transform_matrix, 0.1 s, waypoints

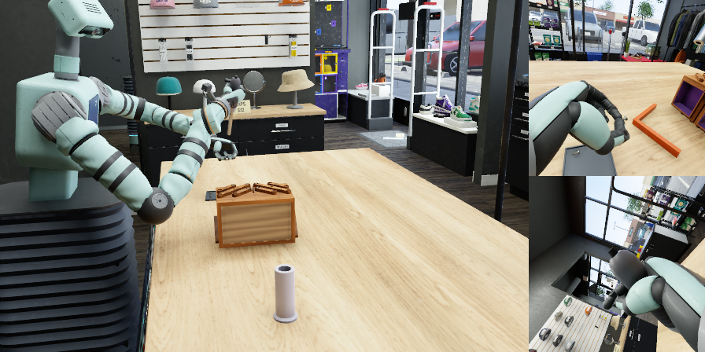R 515 38 409, -7 87 49, 99 11 -6, 0, tips 11 47 97, 17 26 96, 5 35 64. L 504 157 136, 1 -80 -59, -100 3 -6, 0, tips 15 -34 90, 16 -45 92, 5 -37 59. Base. Camera 354 -1507 543, 16 95 -27, 99 -17 -3
right matrix: 0.102 0.993 -0.066 0.515 -0.486 0.107 0.868 0.038 0.868 -0.056 0.493 0.409; gripper: 0.000; thumb: 0.011 0.047 0.097; index: 0.017 0.026 0.096; middle: 0.005 0.035 0.064
left matrix: -0.066 -0.998 0.006 0.504 -0.594 0.034 -0.804 0.157 0.802 -0.057 -0.595 0.136; gripper: 0.000; thumb: 0.015 -0.034 0.090; index: 0.016 -0.045 0.092; middle: 0.005 -0.037 0.059
base: 0.000 0.000 0.000

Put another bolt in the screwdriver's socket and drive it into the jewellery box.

right matrix: 0.102 0.993 -0.065 0.514 -0.481 0.107 0.870 0.038 0.870 -0.057 0.489 0.409; thumb: 0.019 0.059 0.091; index: 0.018 0.018 0.091; middle: 0.005 0.035 0.061
left matrix: -0.053 -0.998 0.028 0.503 -0.526 0.004 -0.851 0.150 0.849 -0.059 -0.525 0.143; thumb: 0.015 -0.035 0.089; index: 0.016 -0.043 0.091; middle: 0.005 -0.037 0.060
base: 0.000 0.001 0.000
